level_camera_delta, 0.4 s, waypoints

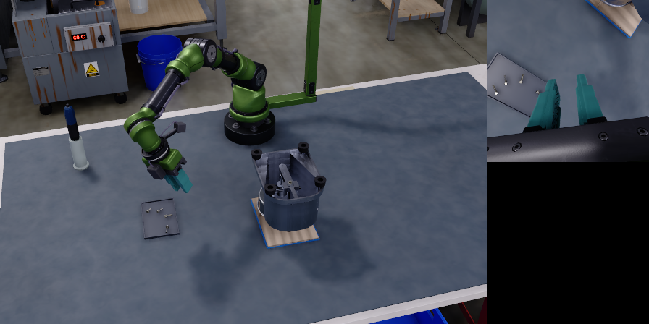R -176 1047 1229, 38 92 10, 79 -27 -54, 24. Camera 1209, -1 62 78, 100 2 0

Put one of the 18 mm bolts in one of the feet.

R451600517482464534500
